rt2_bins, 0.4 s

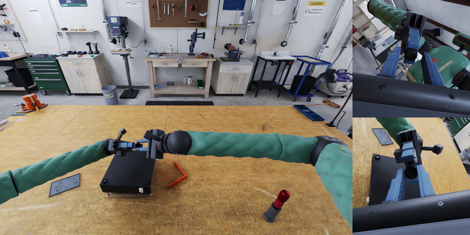R 636 163 1113, 38 82 -43, 77 -3 64, 22. L 645 182 1103, -39 -82 42, -52 57 64, 38. Camera 153 3 1568, 84 0 -54, 1 -100 0

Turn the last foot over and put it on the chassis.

0 128 128 128 128 128 128 254 128 128 128 128 128 128 254
